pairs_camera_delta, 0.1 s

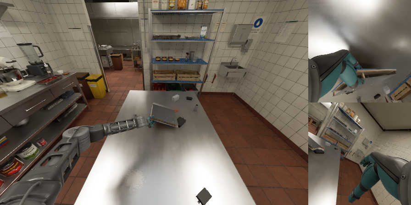R 449 323 268, 19 46 87, 35 -86 38, 96, tips 15 -12 123, 21 106 124, 4 106 126, -13 106 122. L -14 141 917, 52 -41 75, 9 -85 -53, 14, tips 11 -24 124, 22 -50 126, 4 -55 129, -12 -58 121. Base. Head 43 35. Camera 1525, 0 -82 -58

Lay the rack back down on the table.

R: position x=+0 y=-1 z=+1 grip=-1 thumb thumb_x=+0 thumb_y=+0 thumb_z=+0 index index_x=-1 index_y=+1 index_z=+0 middle middle_x=+0 middle_y=-1 middle_z=+0 ring ring_x=+0 ring_y=+0 ring_z=+0 | L: position x=+0 y=-4 z=-1 rotation rx=+2.0 ry=+0.9 rz=-1.2 grip=-14 thumb thumb_x=+7 thumb_y=-44 thumb_z=-20 index index_x=-4 index_y=+29 index_z=-17 middle middle_x=+2 middle_y=+23 middle_z=-14 ring ring_x=+0 ring_y=+5 ring_z=-2 | base forward=+0 left=+0 turn_left=+0.0 | head pan=-0.1 tilt=+0.0
